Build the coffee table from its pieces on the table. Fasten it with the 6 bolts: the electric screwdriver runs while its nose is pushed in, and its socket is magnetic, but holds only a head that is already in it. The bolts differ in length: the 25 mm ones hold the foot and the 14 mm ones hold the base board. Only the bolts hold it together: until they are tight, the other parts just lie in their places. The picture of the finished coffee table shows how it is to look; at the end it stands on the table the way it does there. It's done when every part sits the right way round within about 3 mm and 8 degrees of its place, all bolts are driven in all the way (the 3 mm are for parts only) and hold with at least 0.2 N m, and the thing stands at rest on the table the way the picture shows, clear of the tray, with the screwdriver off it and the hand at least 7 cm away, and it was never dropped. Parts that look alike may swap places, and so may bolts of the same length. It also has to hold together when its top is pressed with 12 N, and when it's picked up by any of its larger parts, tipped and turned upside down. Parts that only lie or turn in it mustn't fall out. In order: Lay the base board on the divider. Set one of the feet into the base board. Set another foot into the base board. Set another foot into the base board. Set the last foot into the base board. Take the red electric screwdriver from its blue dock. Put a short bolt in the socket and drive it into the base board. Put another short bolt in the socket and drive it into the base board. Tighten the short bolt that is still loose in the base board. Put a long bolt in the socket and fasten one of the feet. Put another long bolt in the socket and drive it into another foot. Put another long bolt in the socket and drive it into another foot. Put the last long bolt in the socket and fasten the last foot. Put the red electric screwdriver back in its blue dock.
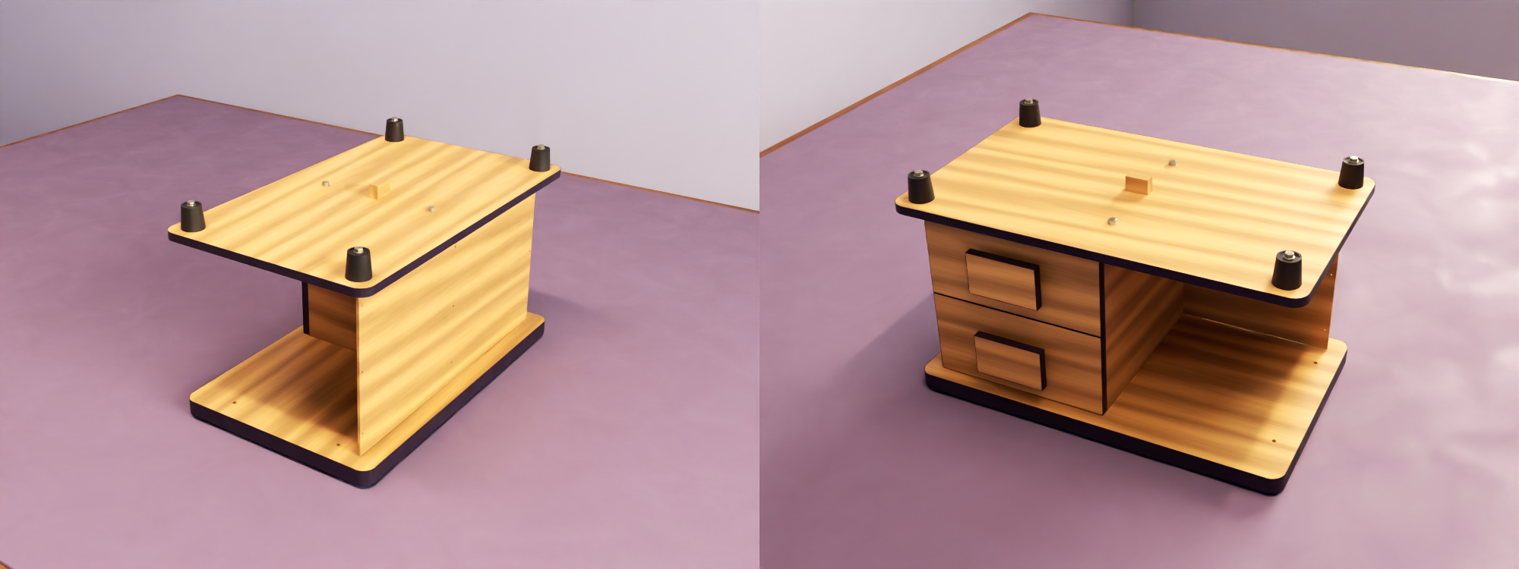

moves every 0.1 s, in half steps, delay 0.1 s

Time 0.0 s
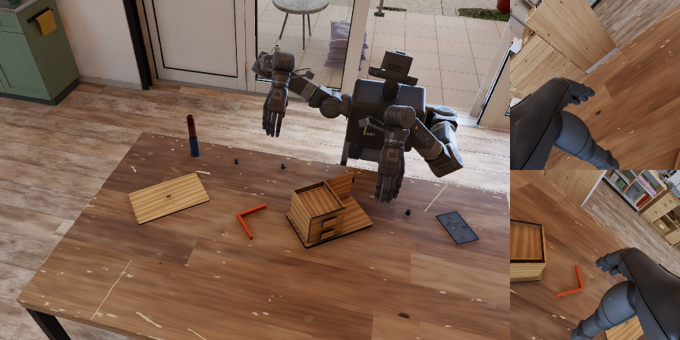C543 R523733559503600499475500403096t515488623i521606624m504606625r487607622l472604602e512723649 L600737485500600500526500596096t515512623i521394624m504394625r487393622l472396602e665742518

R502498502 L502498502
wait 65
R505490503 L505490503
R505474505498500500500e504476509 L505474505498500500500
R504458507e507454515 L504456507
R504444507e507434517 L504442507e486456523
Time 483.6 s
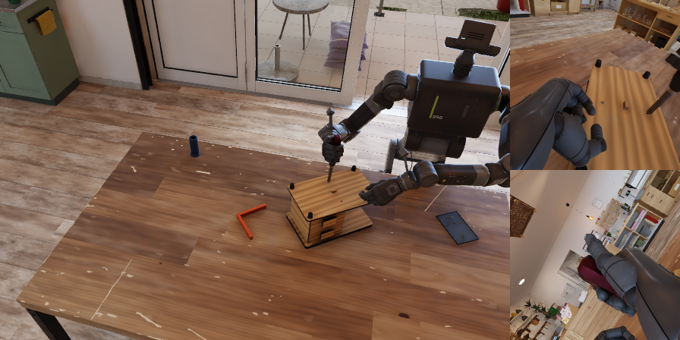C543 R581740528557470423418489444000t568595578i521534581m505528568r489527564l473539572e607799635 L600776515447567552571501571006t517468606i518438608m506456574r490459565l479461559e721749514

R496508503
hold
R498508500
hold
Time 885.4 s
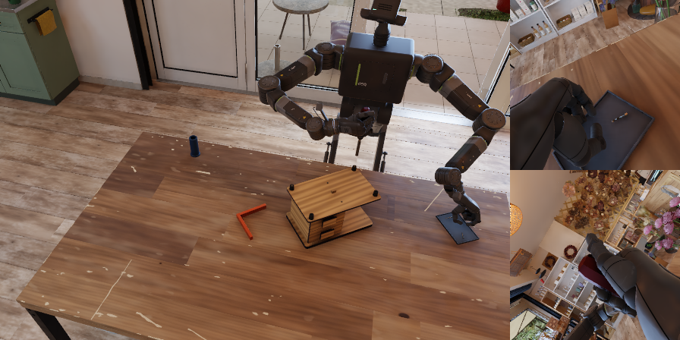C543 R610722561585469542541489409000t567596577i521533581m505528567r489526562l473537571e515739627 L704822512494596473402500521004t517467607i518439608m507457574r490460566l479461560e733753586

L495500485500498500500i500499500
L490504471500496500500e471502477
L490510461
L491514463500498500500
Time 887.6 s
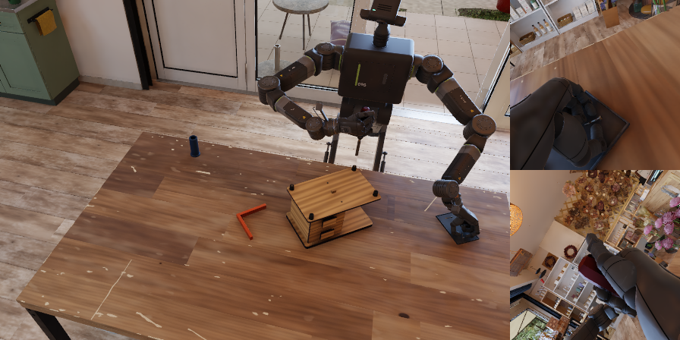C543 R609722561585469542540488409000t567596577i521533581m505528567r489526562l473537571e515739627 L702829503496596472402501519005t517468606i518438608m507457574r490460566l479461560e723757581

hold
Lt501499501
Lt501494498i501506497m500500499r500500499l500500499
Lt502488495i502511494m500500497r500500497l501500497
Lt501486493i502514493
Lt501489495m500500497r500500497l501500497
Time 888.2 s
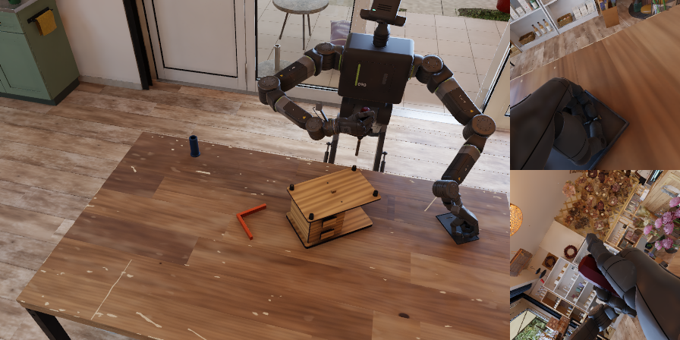C543 R609722561585469542540489409000t567596577i521533581m505528567r489526562l473537571e515739627 L702829503496596473402501519000t519460603i519446604m507457572r490460564l479461558e723757581

L500500502i501508497m500500497r500500497l500500497
L500502502m500500497
L500504502t500493497i501507497m500500497r500500497l500500498
Lt500497499i501504499m500500497r500499497l500499498
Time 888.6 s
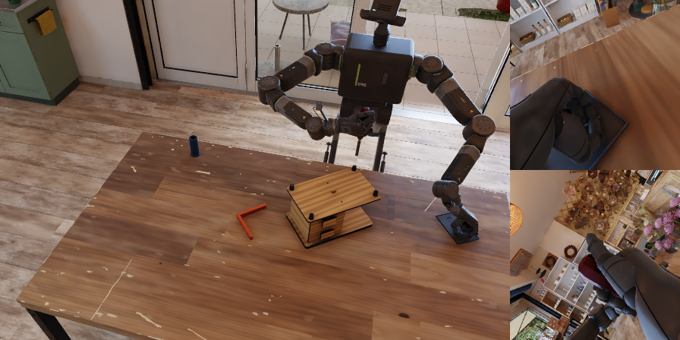C543 R609722561585469542541488409000t567596577i521533581m505528567r489526562l473537571e515739627 L702829503496596472402501519000t519459603i519446605m507457569r490460561l479461555e723757581

Lt499499500i500502500m500500497l500499498
Lt499500500i500501500m500500497r500499498l500499498
Lm500500497r500499498
Lt500497499i501503499m500499498l500499499
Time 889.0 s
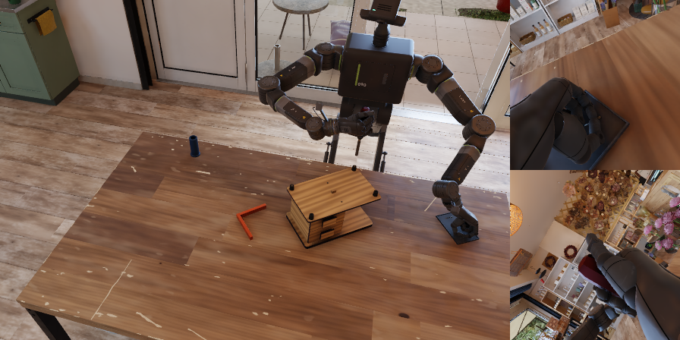C543 R609722561585469542540488409000t567596577i521533581m505528567r489526562l473537571e515739627 L702829503496596472402501519000t519460603i519446605m507457565r490459558l479460552e723757581

Lt500493497i501507497m500499500r499498499
Lt501490495i502509495m500499500l500499500
Lt501488494i502511494
Lm500499499
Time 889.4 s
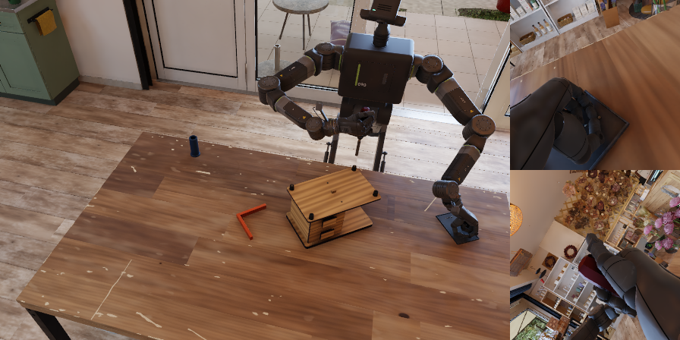C543 R609722561585469542540488409000t567596577i521533581m505528567r489526562l473537571e515739627 L702829503496596472402501519000t519459603i519446605m507456564r490457557l478458551e723757581

hold
Lr500499499l500500499
hold
hold
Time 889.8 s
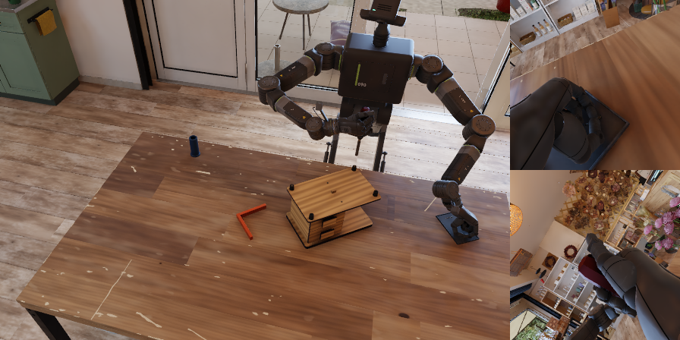C543 R609722561585469542540488409000t567596577i521533581m505528567r489526562l473537571e515739627 L702829503496596472402501519000t519459604i520446605m507455563r490457556l478458551e723757581

Lt501489494
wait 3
Le464640564
hold
hold
L531508514502492498500i502512493
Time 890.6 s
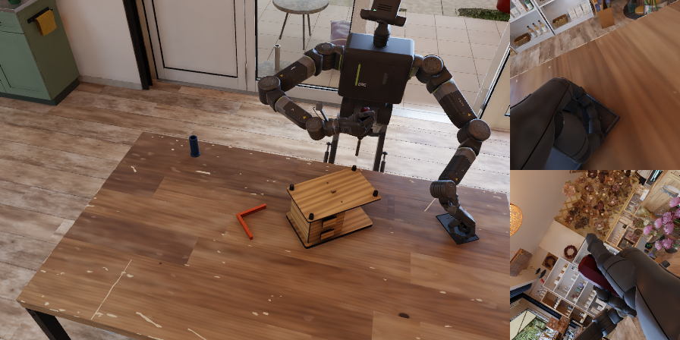C543 R609722561585469542540489409000t567596577i521533581m505528567r489526562l473537571e515739627 L698829501494596472402500522000t519459604i520446606m507455563r490457556l478458551e719772587

L516504511t501491495i502510494
L501498504t500492496i501508495
L500490502t501493496
L500482502t501493497i502507496
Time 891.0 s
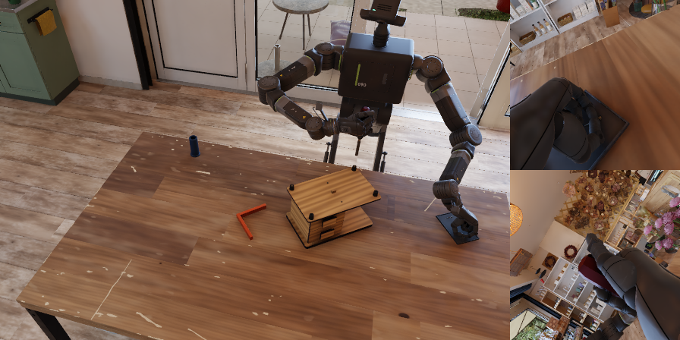C543 R609722561585469542540489409000t567596577i521533581m505528567r489526562l473537571e515739627 L702829503496596473402501519000t518459604i519446606m507455563r490457556l478458551e719774589

L500476502t500494497
R499496504 L499476504t500494497i501506496
L498480502
L500488502
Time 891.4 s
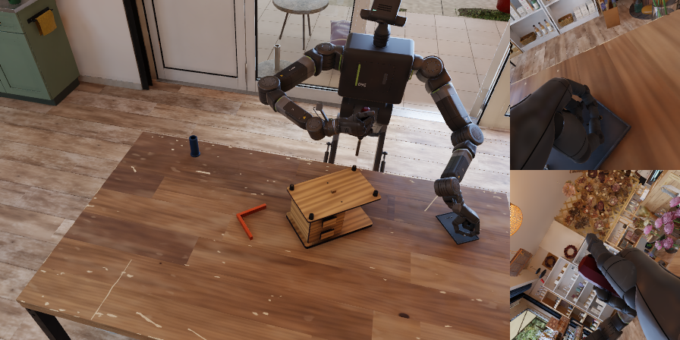C543 R610722561585469542541488409000t567596577i521533581m505528567r489526562l473537571e515739627 L702825503496596473402501519000t518459605i521447606m507455563r490457556l478458551e720773589

hold
Lt501495497
hold
Lt502495497
hold
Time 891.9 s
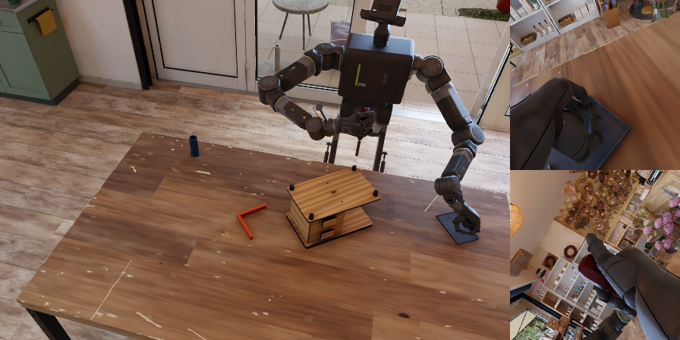C543 R609722561585469542540489409000t567596577i521533581m505528567r489526562l473537571e515739627 L702824503496596473402501519000t518459605i520446606m507455563r490457556l478458551e720773589

hold
hold
hold
hold
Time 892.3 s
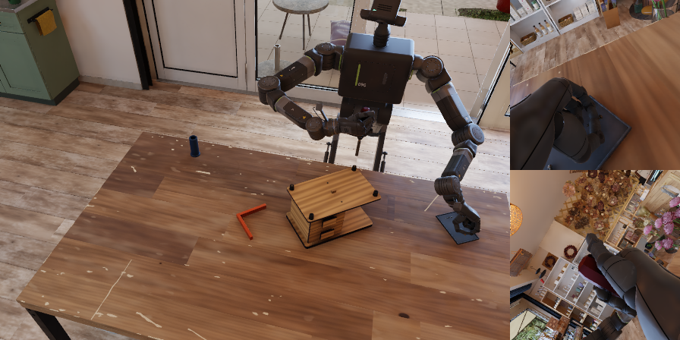C543 R609722561585469542540489409000t567596577i521533581m505528567r489526562l473537571e515739627 L702824503496596473402501519000t519459605i520447606m507455563r490457556l478458551e720773589

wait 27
R500496502 L498496502t502495497
R505494495498502502500 L498488502
R512490487498506502500e508490488 L498476500498500500500
R525484471500514500500e516486480 L487466486492506502500i500505497
R540480453500522500500 L469462469484514503500
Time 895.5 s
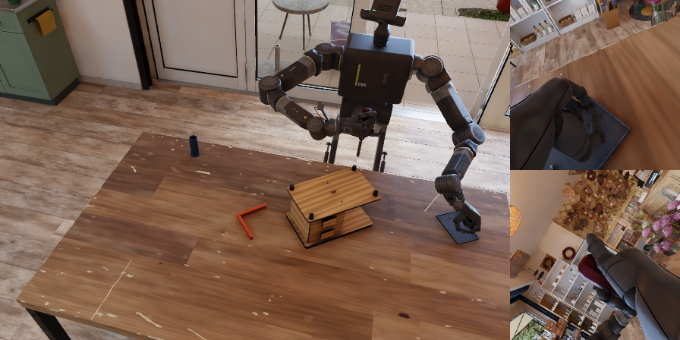C543 R612721557587469538536489407000t567596577i521533581m505528567r489526562l473537571e517738625 L701821502495595471402501520000t520459605i520447606m507455563r490457556l478458551e721772589

R553478438500528502500 L457466458477522507500
R559484429500530502500 L455476456473524507500
R563492426500532500500 L453478456473524509500t500494497i501506497
R563502426500534500500 L451478459473526509500
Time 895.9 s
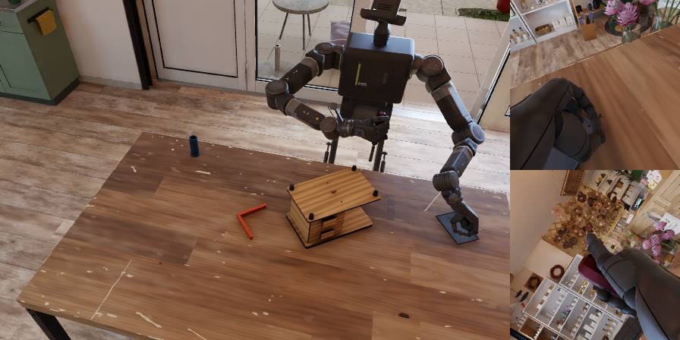C543 R624718542593469520517489402000t567596577i521533581m505528567r489526562l473537571e527741616 L691815492484589457407501536000t520459605i519447606m507455563r490457556l478458551e719772588

R562512431500534502500 L456478462474526511500
R562518433500534502500 L458478463472526514500t500493497e506502501
R562528433500534500500 L459478469474524513500i501507496
R560536433500534500500 L460480473474524513500
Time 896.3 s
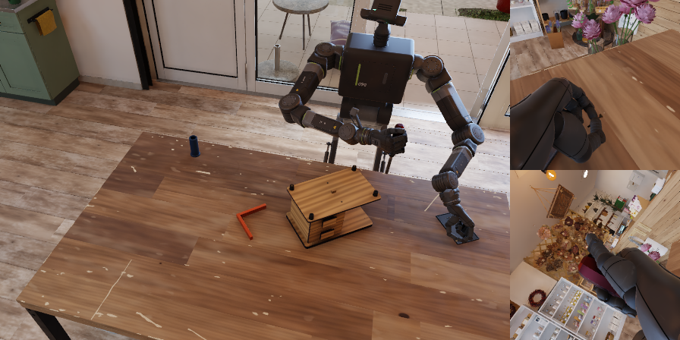C543 R639723524595469495492489401000t567596577i521533581m505528567r489526562l473537571e544755609 L680810483466576445416501554000t520459605i519447607m507455563r490457556l478458551e720772588

R556542434500532500500 L461480477474526515500
R554548434500532500500 L461480479477526517500
R551552439500528500500 L464478483477526519500
R546550446500524500500 L463480487478524521500
